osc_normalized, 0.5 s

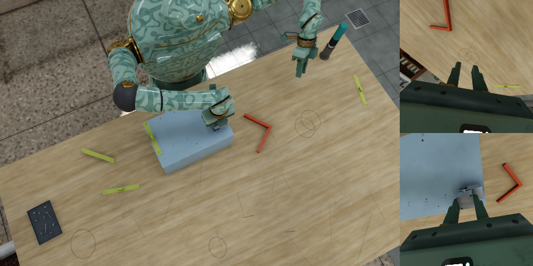R 490 -25 192, 0 0 -100, -1 100 0, 32. L 449 363 216, 46 -16 -88, -37 86 -35, 26. Base. Camera 862 -271 1384, -29 13 -95, 43 90 0

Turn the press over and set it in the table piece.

[0.000, 0.006, -0.009, 0.000, 0.000, 0.000, 1.00, 0.000, 0.000, 0.000, 0.000, 0.000, 0.000, 0.52, 0.000, 0.000, 0.000]
